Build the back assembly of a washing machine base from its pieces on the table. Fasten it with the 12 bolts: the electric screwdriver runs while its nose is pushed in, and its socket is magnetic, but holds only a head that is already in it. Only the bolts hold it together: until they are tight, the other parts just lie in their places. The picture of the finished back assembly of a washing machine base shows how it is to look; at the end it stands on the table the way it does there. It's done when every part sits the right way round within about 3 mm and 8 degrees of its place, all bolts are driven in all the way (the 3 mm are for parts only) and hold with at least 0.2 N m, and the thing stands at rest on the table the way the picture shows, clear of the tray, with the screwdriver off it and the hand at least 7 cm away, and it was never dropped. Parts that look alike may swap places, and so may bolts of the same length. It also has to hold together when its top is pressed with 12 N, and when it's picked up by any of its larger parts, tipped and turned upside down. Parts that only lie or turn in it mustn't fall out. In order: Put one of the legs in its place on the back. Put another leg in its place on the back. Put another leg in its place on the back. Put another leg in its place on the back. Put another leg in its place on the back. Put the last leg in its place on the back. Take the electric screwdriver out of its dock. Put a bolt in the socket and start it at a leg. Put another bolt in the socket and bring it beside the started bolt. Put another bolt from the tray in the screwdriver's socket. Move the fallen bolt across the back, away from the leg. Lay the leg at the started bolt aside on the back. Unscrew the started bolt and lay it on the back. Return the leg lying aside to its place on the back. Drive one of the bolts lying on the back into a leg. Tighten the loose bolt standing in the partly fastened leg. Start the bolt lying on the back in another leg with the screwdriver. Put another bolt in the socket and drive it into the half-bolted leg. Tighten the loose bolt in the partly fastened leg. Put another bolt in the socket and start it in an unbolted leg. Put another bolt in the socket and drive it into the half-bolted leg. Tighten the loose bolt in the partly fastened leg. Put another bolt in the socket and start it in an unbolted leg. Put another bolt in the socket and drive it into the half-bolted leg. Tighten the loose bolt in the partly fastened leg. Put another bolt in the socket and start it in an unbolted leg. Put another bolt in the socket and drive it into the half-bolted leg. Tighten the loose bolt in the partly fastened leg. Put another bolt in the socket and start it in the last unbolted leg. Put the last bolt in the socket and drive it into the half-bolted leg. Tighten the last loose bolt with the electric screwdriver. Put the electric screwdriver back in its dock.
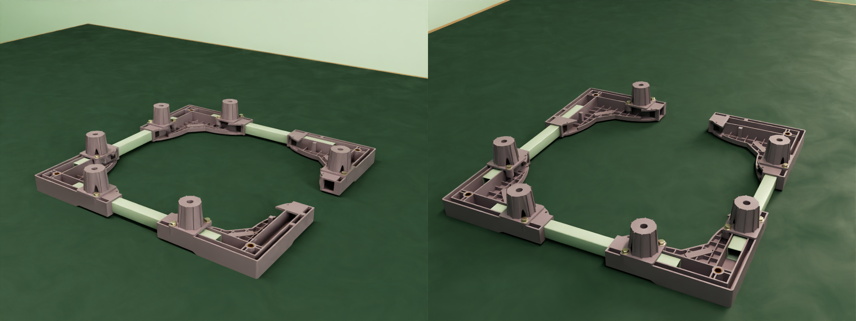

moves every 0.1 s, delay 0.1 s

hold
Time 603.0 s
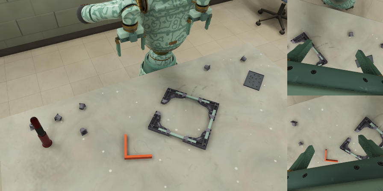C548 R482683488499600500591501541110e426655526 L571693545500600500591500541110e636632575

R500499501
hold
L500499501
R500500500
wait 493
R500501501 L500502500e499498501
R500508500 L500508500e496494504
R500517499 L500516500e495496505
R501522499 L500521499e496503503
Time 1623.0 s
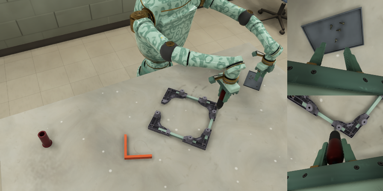C548 R594726451500600500464500593031e527676479 L674760520499600500585501552034e653698590

L500506501
L500508501
L499508500
L499508500
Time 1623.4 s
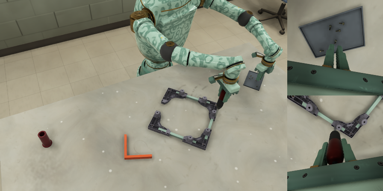C548 R594726451500600500464500593031e527676479 L674763520499600500586501551007e652700589

L499507500
L500506500
L500505500
L499504500
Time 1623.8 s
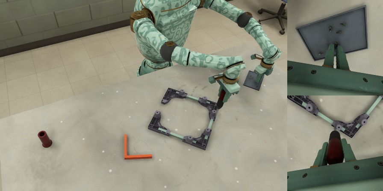C548 R594726451500600500464500593031e527676479 L674766520499600500586501551007e651701589

L499503500
L500502501
hold
hold
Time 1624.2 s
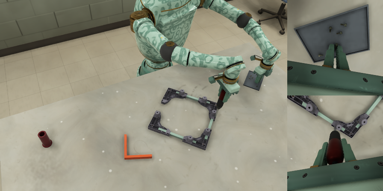C548 R594726451500600500464500593031e527676479 L673768520499600500586501551007e651702588

L500501501500501500493
hold
hold
hold
hold
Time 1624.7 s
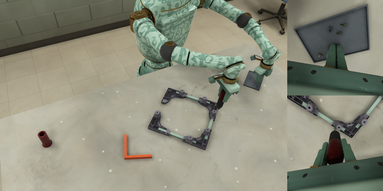C548 R594726451500600500464500593031e527676479 L674768520499600499586501551001e651702589

hold
hold
hold
hold
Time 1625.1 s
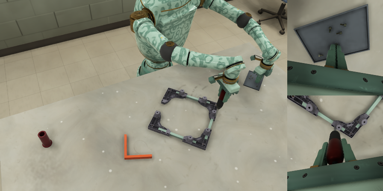C548 R594726451500600500464500593031e527676479 L674768520499600499586501551001e651702589

hold
L500500500
L500497500
L500493500
L500486501
L499481501
L500479501
